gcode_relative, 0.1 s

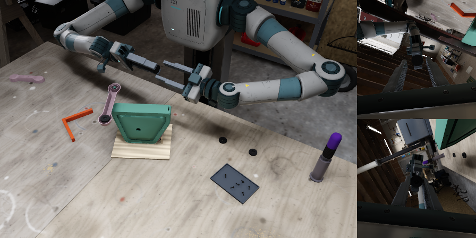R 481 81 278, 0 100 -1, -50 -1 -87, 31. L 479 116 279, 0 -100 0, 87 0 -50, 50. Base. Camera 1268 665 976, -61 -37 -70, -53 85 0

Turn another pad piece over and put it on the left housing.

T1 G91 G1 X3.9 Y-6.0 Z-1.3 A-3.4 B-0.1 C0.0 S21.2
T2 G91 G1 X-0.6 Y3.5 Z-0.7 A1.4 B-4.3 C-0.5 S50.1
